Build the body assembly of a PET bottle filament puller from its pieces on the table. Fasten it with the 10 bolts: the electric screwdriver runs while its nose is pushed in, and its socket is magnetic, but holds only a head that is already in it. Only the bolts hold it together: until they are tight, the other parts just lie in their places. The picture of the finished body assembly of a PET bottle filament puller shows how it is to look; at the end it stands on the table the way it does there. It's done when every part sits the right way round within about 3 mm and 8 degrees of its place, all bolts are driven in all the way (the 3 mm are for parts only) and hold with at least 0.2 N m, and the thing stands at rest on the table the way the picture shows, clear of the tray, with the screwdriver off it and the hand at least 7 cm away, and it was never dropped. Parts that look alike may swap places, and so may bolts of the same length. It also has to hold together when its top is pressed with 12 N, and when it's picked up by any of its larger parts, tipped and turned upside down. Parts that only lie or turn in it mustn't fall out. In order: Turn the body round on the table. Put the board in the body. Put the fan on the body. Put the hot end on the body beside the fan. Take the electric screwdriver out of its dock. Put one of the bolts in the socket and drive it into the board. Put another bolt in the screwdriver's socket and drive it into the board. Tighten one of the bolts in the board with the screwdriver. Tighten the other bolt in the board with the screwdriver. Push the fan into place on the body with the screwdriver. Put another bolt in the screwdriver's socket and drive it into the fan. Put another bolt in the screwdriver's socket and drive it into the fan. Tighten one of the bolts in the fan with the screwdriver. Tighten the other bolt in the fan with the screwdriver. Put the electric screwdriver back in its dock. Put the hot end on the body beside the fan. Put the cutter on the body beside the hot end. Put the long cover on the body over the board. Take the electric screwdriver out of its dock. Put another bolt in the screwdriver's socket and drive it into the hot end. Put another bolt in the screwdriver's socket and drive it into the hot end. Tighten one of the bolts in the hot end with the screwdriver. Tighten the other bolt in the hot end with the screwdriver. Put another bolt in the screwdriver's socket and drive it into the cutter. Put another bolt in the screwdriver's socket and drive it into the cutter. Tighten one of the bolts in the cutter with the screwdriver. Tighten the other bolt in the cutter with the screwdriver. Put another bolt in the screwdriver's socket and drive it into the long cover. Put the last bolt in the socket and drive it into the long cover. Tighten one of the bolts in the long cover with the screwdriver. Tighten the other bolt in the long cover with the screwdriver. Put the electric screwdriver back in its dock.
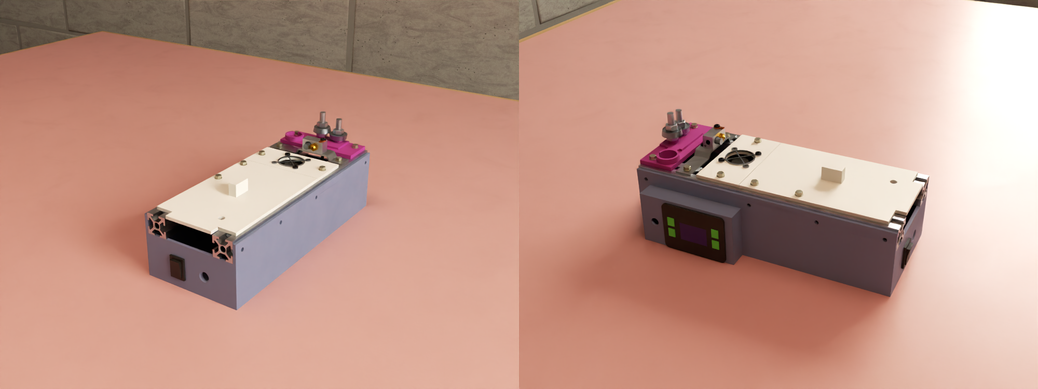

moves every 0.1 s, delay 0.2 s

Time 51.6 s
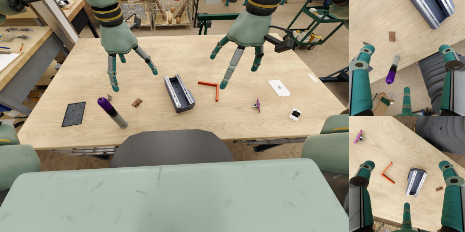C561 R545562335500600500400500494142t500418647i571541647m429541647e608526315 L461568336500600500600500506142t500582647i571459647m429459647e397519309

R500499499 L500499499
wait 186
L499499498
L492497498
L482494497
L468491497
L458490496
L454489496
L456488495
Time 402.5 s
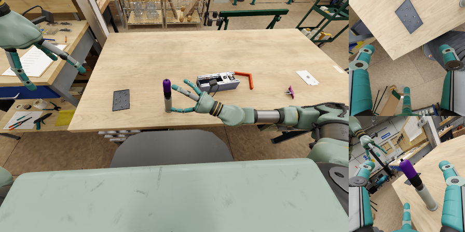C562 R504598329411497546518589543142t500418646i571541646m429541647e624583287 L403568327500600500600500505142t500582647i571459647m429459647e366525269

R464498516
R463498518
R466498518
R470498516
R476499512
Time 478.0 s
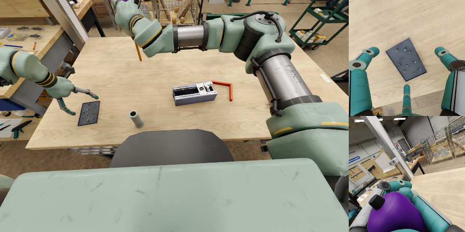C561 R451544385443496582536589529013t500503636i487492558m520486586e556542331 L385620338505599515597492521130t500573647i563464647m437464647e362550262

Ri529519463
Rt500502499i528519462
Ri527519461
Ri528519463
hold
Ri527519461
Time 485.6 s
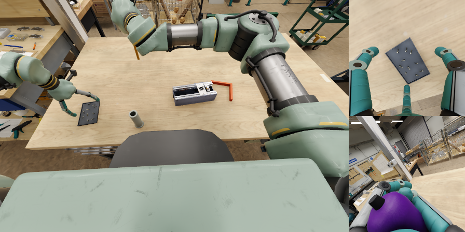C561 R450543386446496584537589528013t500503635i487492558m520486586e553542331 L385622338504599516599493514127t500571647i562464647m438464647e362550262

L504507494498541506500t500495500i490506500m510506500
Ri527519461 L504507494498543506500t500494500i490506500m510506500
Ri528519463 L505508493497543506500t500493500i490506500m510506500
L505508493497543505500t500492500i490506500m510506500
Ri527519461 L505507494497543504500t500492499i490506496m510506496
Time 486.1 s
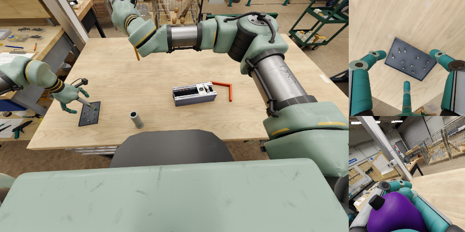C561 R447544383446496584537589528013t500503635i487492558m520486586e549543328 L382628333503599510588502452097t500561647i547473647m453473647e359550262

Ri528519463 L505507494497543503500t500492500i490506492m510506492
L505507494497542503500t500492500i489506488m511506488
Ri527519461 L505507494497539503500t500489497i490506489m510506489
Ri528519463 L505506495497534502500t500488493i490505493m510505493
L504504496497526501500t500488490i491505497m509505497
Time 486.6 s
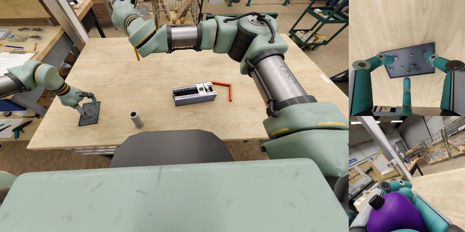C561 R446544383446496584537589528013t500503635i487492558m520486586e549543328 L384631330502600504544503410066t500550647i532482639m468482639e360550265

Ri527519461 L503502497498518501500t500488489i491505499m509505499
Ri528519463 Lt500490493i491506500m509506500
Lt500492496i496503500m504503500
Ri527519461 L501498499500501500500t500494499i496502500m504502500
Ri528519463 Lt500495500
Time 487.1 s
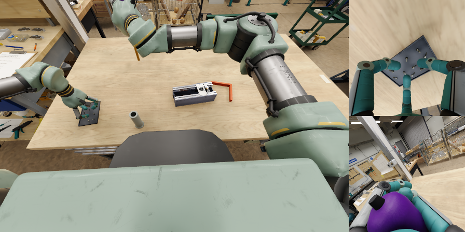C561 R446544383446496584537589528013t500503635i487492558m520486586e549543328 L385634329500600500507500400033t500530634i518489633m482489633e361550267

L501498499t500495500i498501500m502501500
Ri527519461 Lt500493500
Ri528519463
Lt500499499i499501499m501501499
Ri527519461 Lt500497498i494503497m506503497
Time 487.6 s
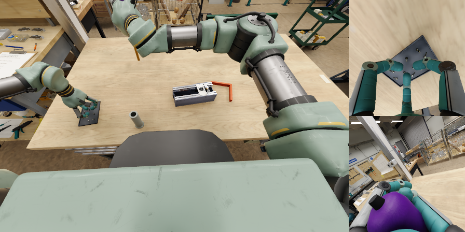C561 R446544383446496584537589528013t500503635i487492558m520486586e549543328 L385634329500600500506500400021t500521633i515492633m485492633e361550267

Ri528519463 Lt500494495i490506493m510506493
Lt500492495i489506492m511506492
Ri527519461 Lt500500502i504497503m496497503
Ri528519463 Lm493495505
hold
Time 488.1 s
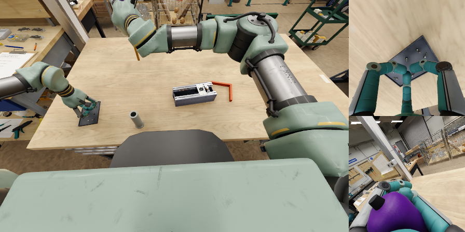C561 R446544383446496584537589528013t500503635i487492558m520486586e549543328 L385634329500600500506500400004t500514629i507496628m493497628e361550267

Ri527519461
Ri528519463
Li501500500
Ri527519461
Ri528519463
hold
Ri527519461
Ri528519463
hold
Ri527519461
Ri528519463
hold
Ri527519461
Ri528519463
hold
Ri527519461
Ri528519463
hold
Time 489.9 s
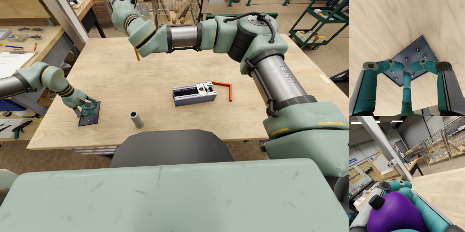C561 R446544383446496584537589528013t500503635i487492558m520486586e549543328 L385634329500600500506500400017t500517633i514492633m486492633e361550267

Ri527519461
Ri528519463 L501502499500501500500
L502510500500504500500e504497510
Ri527519461 L502516500500505500500e506495513
Ri528519463 L501516500501505500500
L501513499
Ri527519461 L501511499
Ri528519463 L500507499
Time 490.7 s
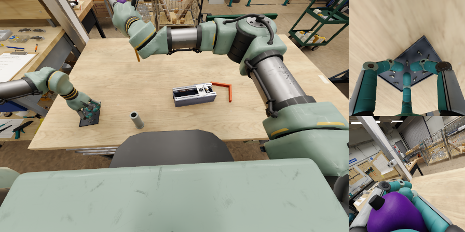C561 R447545383446496584537589528013t500503635i487492558m520486586e549543328 L385640329500600500501500400017t500517633i514492633m486492633e362550270

L500503499500500501500
Ri527519461
Ri528519463
Lt500499499i499500500m502501499
Ri527519461 Lt500496498i497502498m505503497
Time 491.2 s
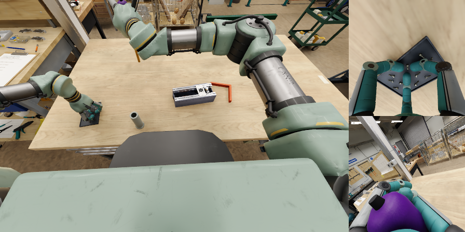C561 R446545383446496584537589528013t500503635i487492558m520486586e549544328 L385644330500600500500500400016t500516633i513492632m486492633e362552271

Ri528519463 Lt500495497i494503497m507504496
Li495503497m506504496
Ri527519461 Lt500497499
Ri528519463 Lt500497500i497502500m503502499
Lt500499501i500500501m500500501
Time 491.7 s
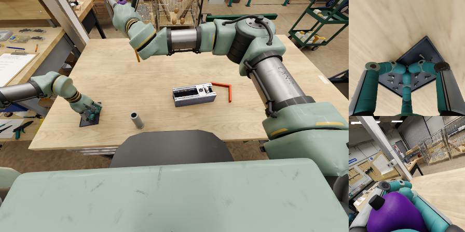C561 R446546383446496584537589528013t500503635i487492558m520486586e549544328 L385644330500600500500500400005t500512630i509495629m492495629e363552271

Ri527519461 Lt500498500i497502500m502501500
Ri528519463
L501499496t500497499i496502499m503501499
Ri527519461 L501499494t500498499i497502499m502501499
Ri528519463 Lt500499500i500501500m501500500
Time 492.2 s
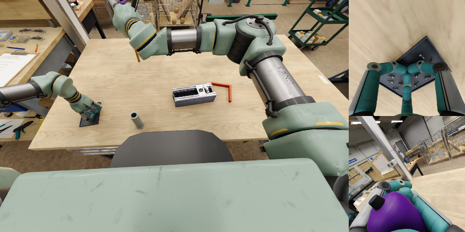C561 R446545383446496584537589528013t500503635i487492558m520486586e549544328 L385644329500600500500500400001t500510630i508495629m493497629e362552271

Lt500502500i502500499m499500500
Ri527519461 L501499498t500503500i503499499m498499500
Ri528519463 L501499498
hold
Ri527519461 Lt500502500i503499501m498499500
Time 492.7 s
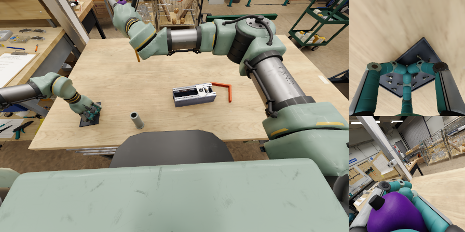C561 R446545383446496584537589528013t500503635i487492558m520486586e549544328 L385644328500600500500500400003t500511630i508495629m493496629e362552270

Ri528520463 L501497499t500503500i503499501m498499500
L501495499t500502500i503498501
Ri527519461 L501491499i502499501m498499500e501494502
Ri528520463 L501487499t500501502i502499502m497498502
L501488499t500502502
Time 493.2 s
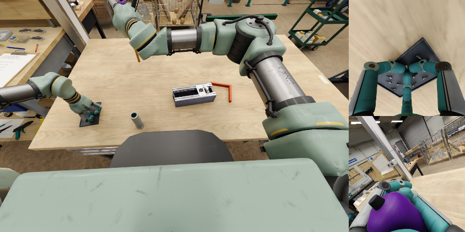C561 R446545383446496584537589528013t500503635i487492558m520486586e549544328 L385644328500600500500500400010t500514630i512493630m490495629e362552269

Ri527519461 Li502499502m497498503
Ri528519463
R501498499
Ri527519461
Ri528519463 Lm499499500
hold
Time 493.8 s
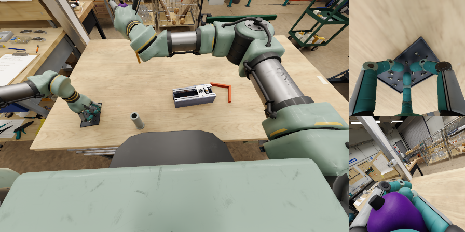C561 R450548385446496584537589528013t500503635i487492558m520486586e552546329 L388643330500600500499500400016t500516632i514492632m486492632e365553271

Ri527519461
Ri528519463
hold
Ri527519461
Ri528520463
Ri528519463
Ri527519461
Ri528520463
Ri528519463
Ri527519461
Ri528520463
Ri528519463
Ri527519461
Ri528520463
Ri528519463
Ri527519461
Ri528519463
hold
Ri527519461
Ri528519463
hold
Ri527519461
Ri528520463
Ri528519463
Ri527519461 L501498498500498500500
Ri528520463 L501500498500494500500
Ri528519463 L500501498500491500500
Ri527519461 L500503498500490500500
Ri528520463 L501505498500492500500
Ri528519463 L501506499500495500500
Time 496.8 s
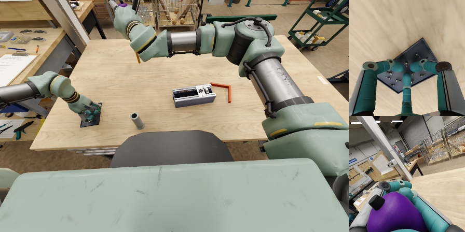C561 R450548385446496584537589528013t500503635i487492558m520486586e552546329 L388644330500600500507500400017t500516632i514492632m485492632e365553271

Ri527519461 L501506500
Ri528520463
Ri528519463 Li500500501
Ri527519461 Lt500501501
Ri528520463 Li501499501
Ri528519463 Li501499501m500499501
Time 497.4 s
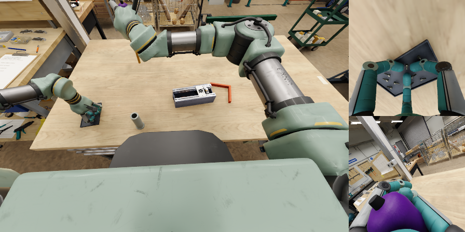C561 R450548385446496584537589528013t500503635i487492558m520486586e552546329 L388646330500600500513500401016t500516632i514492632m486492632e365554272

Ri527519461
Ri528520463
Ri528519463
Ri527519461 Li502499502m500499502
Ri528520463
Rt500503498i528519463 Lt500501502i502498502
Ri527519461 Lt500499500i499500500m501500500
Ri528520463 Lt500497499i496502498m504502498
Ri528519463 Lt500495497i493504496m507504496
Rt500503499i527519461 Lt500495497i493504495m507504495
Ri528520463 Lt500496498i495503497m505503497
Ri528519463 Li496502499m503502499
Ri527519461 Lt500498500
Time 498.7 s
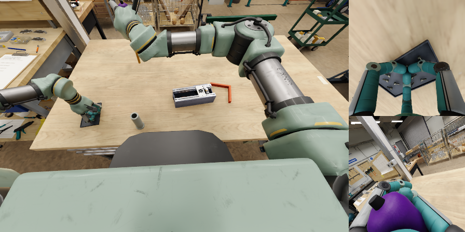C561 R450548385446496584537589528013t500504635i487492558m520486586e552546329 L388647330500600500513500401003t500511630i508495629m492496629e365554272

Ri528520463 Lt500498500i497502499m503501499
Ri528519463 Lt500497500i496502498
Ri527519461 Lt500500501i499501500m501500500
Ri528520463 Lt500499501i499501500
Lm501500500
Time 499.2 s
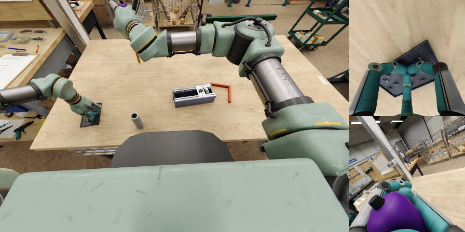C561 R450548385446496584537589528012t500503636i487492558m520486586e552546329 L388647330500600500513500401000t500509630i507496630m493497629e365554272

Ri527519461 Lt500499500i498501499
Ri528520463 Lm502501500
Ri528519463 Li498502499
Ri527519461 Lt500499500
Ri528520463
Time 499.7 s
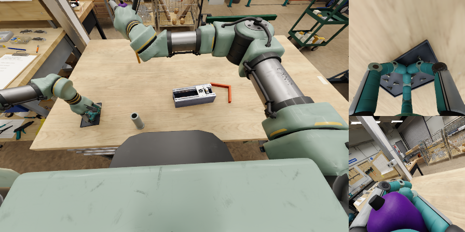C561 R450548385446496584537589528012t500503636i487492558m520486586e552546329 L388647330500600500513500401000t500509631i507496630m493496630e365554272

Ri528519463 Li497502498m502501499
Ri527519461 Lt500498499
Ri528520463
Ri528519463
Ri527519461 Lt500499500
Ri528520463
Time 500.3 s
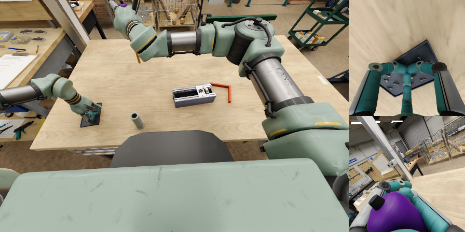C561 R450548385446496584537589528012t500503636i487492558m520486586e552546329 L388647330500600500513500401000t500509631i507496631m493497630e365554272

hold
Ri527519461
Ri528520463
hold
Ri527519461
Ri528520463 Li496502498
Ri528519463
Ri527519461
Ri528520463 Lm503501499
Ri528519463 Li496502497
Ri527519461
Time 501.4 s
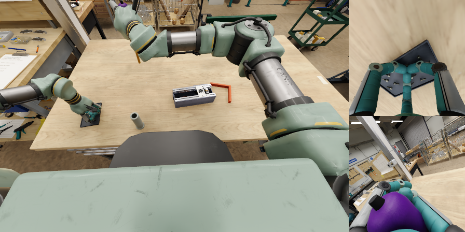C561 R450548385446496584537589528012t500503636i487492558m520486586e552546329 L388647330500600500513500401000t500509631i506496631m493497631e365554272

Ri528520463
Ri528519463
Ri527519461
Ri528520463
L501496498
Ri527519461 L501489498
Ri528520463 L503479500501499499500i497502498
L507468502502498496500
Ri527519461 L517463506504494490500
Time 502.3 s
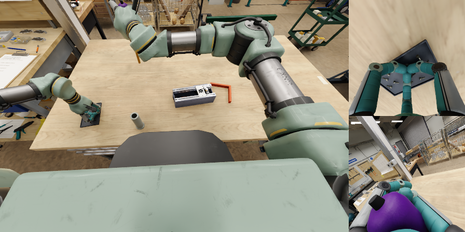C561 R450548385446496584537589528012t500503636i487492558m520486586e552546329 L388645329500600500513499401000t500509631i506496631m494497631e365554271

Ri528520463 L531464510508489480500
Ri528519463 L542468514510485472500
Ri527519461 L546471515511484468500
Ri528520463 L548471516510484466500t500497499
Ri528519463 L550470516509484465500e497507491
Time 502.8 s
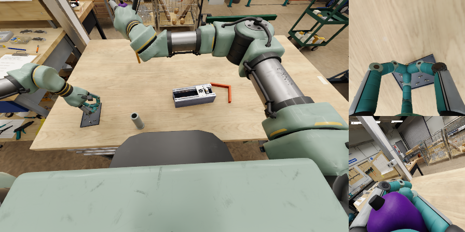C561 R450548385446496584537589528012t500503636i487492558m520486586e552546329 L400630334525596511528504404000t500509631i507496631m494497631e362552265

Ri527519461 L551470517507485464500
Ri528520463 L552470518506486463500
L553471518505488462500
Ri527519461 L554472518504489462500
Ri528520463 L551474517503491463500
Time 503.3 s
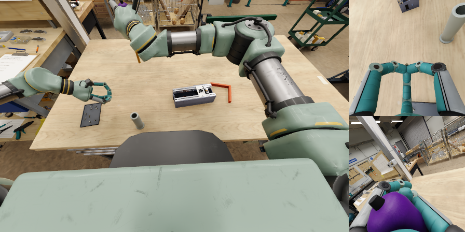C561 R450548385446496584537589528012t500503636i487492558m520486586e552546329 L424616343567568532549493413000t500508632i507496632m494496631e361555261

L546477515502493466500e511541510
Ri527519461 L542480514501495468500
Ri528520463 L543481514501496468500
L546481515500497468500
Ri527519461 L545485516500497475500e533566513
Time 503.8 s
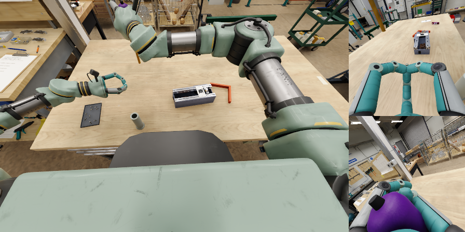C561 R450548385446496584537589528012t500503636i487492558m520486586e552546329 L446605351588524542548468418000t500508632i507496632m494496631e364570264

Ri528520463 L542489517500498485500e532550517
L535494514501499493500
Ri527519461 L527495511e521520516
Ri528520463 L516497506
Ri528519463
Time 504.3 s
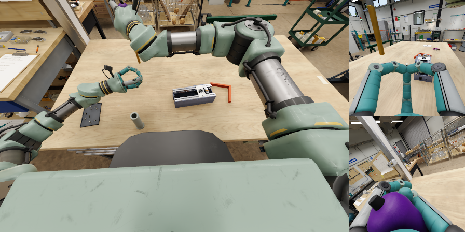C561 R450548385446496584537589528012t500503636i487492558m520486586e552546329 L465599358590498544539455419000t500508632i507496632m494496631e376594270

Ri527519461
Ri528520463
hold
Ri527519461
Ri528520463
hold
Ri527519461
Ri528520463
hold
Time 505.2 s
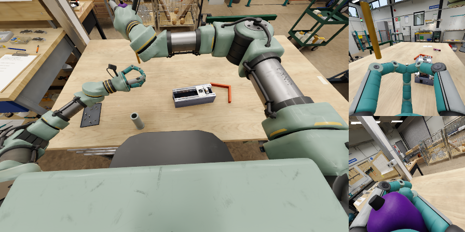C561 R450548385446496584537589528012t500503636i487492558m520486586e552546329 L467599359590498544539455419000t500508632i507496632m494496631e379596272

Ri527519461
Ri528520463
hold
Ri527519461
Ri528520463
hold
Ri527519461
Ri528520463
hold
Ri527519461
Ri528520463
hold
Ri527519461
Ri528520463
hold
Ri527519461
Ri528520463
hold
Ri527519461
Ri528520463
hold
Ri527519461
Ri528520463
hold
Ri527519461
Ri528520463
hold
Ri527519461
Ri528520463
hold
Ri527519461
Ri528520463
hold
Ri527519461
Ri528520463
hold
Ri527519461
Ri528520463
hold
Ri527519461
Ri528520463
hold
Ri527519461
Ri528520463
hold
Ri527519461
Ri528520463
hold
Ri527519461
Ri528520463
hold
Ri527519461
Ri528520463
hold
Ri527519461
Ri528520463
hold
Ri527519461
Ri528520463
hold
Ri527519461
Ri528520463
R504498494
R508498486499500499500i527519461
R512498477498500499500i528520463
R514499471498500498500
R513501474498500498500i527519461
R509505481i528520463
R505506490
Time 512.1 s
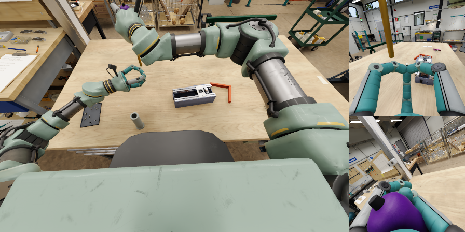C561 R453548378446498584538589527012t500503636i487492558m520486586e555546329 L467599359590498544539455419000t500508632i507496632m494496631e379596272

R503504496i527519461
Ri528520463
hold
Ri527519461
Ri528520463
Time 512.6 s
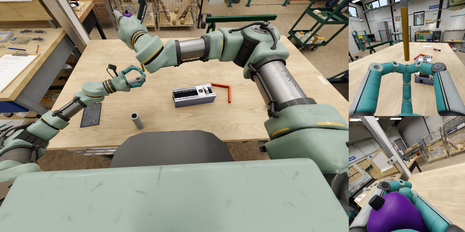C561 R455551374446499584539588526012t500503636i487492558m520486586e557548329 L467599360590498544539455419000t500508632i507496632m494496631e379596272

hold
Ri527519461
Ri528520463
R501498498
Ri527519461
Ri528520463
hold
Ri527519461
Ri528520463
hold
Ri527519461
Ri528520463
hold
Ri527519461
Ri528520463
hold
Ri527519461
Ri528520463
hold
Ri527519461
Ri528520463
hold
Ri527519461
Ri528520463
hold
Ri527519461
Ri528520463
hold
R501498498i527519461
R500499497i528520463
R500499496
Ri527519461 L502498499
Ri528520463
hold
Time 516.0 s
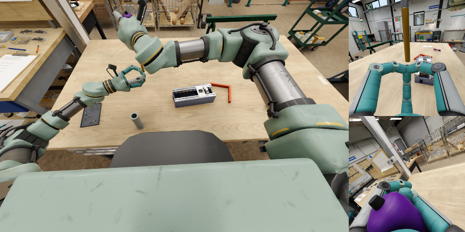C561 R455551373446499584539588526012t500503636i487492558m520486586e557549329 L467599360590498544539455419000t500508632i507496632m494496631e379596272

Ri527519461
Ri528520463
hold
Ri527519461
Ri528520463
hold
Ri527519461
Ri528520463
hold
Ri527519461
Ri528520463
hold
Ri527519461
Ri528520463
hold
Ri527519461
Ri528520463
R501498499
R501500500i527519461
R501502501i528520463
R501504501
R501505501i527519461
R501505501i528520463
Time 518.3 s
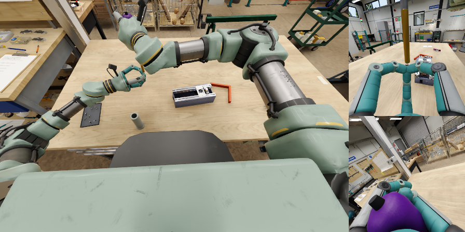C561 R455552373446499584539588526012t500503636i487492558m520486586e557549329 L467599360590498544539455419000t500508632i507496632m494496631e379596272

R501505501 Lm503502498
R501504501i527519461 Lt500497498i496503497m504503497
Ri528520463 Li495504497m505503497
Lt500496498i494504496m506504496
R502501499i527519461 Lt500496497i494505495m507504496
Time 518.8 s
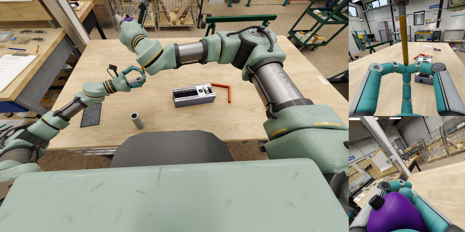C561 R455554375446500584539589525012t500503636i487492558m520486586e556550329 L467599360590498544539455420000t500508632i506495632m493496631e379596272

R502502499i528520463
hold
R501503499i527519461
Ri528520463
hold
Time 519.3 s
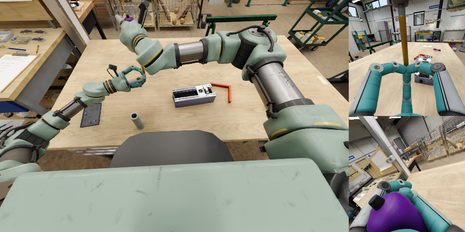C561 R455554375446500584539589525012t500503636i487492558m520486586e557550329 L467599360590498544539455419000t500507632i506495632m493496632e379597272

R502502499i527519461
R502502499i528520463 Lt500498498i497503497m505503497
hold
Ri527519461
Ri528520463 Lt500497498
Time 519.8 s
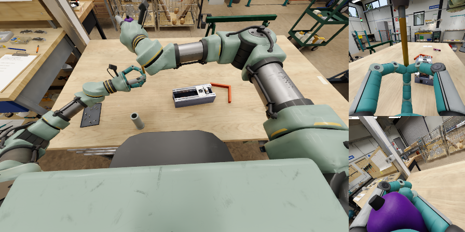C561 R455555375446501584539589524012t500503636i487492558m520486586e557550329 L467599360590498544539455419000t500507632i505495632m493496632e379596272

hold
R502502499i527519461 Li496504496
Ri528520463 Lt500497498m507504496
Re501523499 Li495505495m508504495
Ri527519461 Lt500496497i494506494m509504494
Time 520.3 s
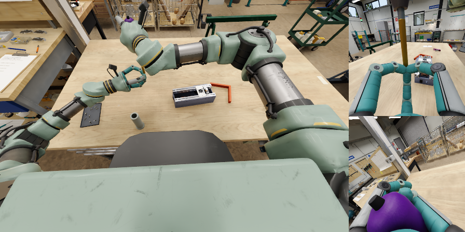C561 R455555375446500584539589525012t500503636i487492558m520486586e556551329 L467599360590498544539455419000t500507632i506495633m492496632e379596272

Ri528520463
hold
Ri527519461 Lt500497498
Ri528520463
Lt500499500i498506496m507502496
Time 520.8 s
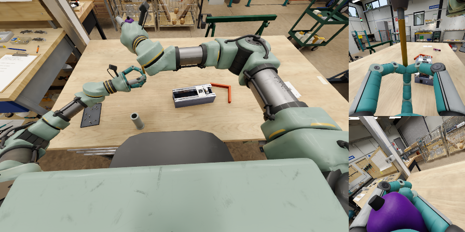C561 R455555375446500584539589525012t500503636i487492557m520486586e557556329 L467599360590498544539455419000t500507631i505494633m491496633e379597272

R502499498i527519461
R502495497i528520463 Lm508501496
R502490496 Lt500499500
R501486496i527519461 Lt500498499i497505497m506502497
R501483496i528520463 Li496503497
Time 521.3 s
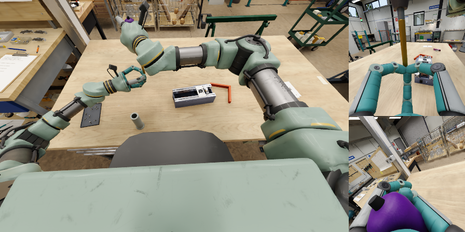C561 R455554375446500584539589525012t500503636i487492557m520486586e557555329 L467599360590498544539455419000t500507631i506495632m492497632e379597272

R501480497 Lt500497498i495503496m506503496
R501483498i527519461 Li495502497m505502497
R501489498i528520463 L501500498i496503497m506502497
Lt500497498i495503496m506503496
R502499499i527519461 L501498499t500496498i494504496m507503495
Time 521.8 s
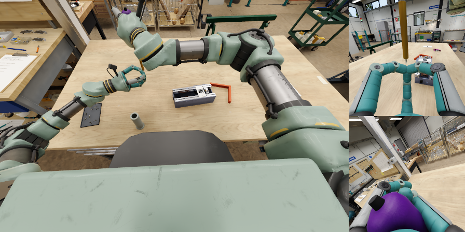C561 R455549374446499584539588526012t500503636i487492557m520486586e557552329 L467599360590498544539455419000t500507631i506496632m493497632e379596272

Ri528520463 Li494504495m508504494
hold
Ri527520461 Li494504495
R501498498i528520463
hold
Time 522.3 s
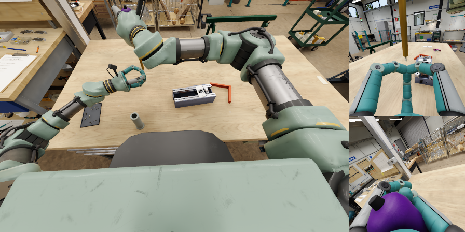C561 R455548374446499584539589526012t500503636i487492557m520486586e557552329 L467599360590498544539455419000t500506631i505497632m493497632e379596272

Ri527520461
Ri528520463
hold
Ri527520461
Ri528520463
R501497498
R501495497i527520461
R500493497i528520463
hold
R501496498i527520461
Ri528520463
hold
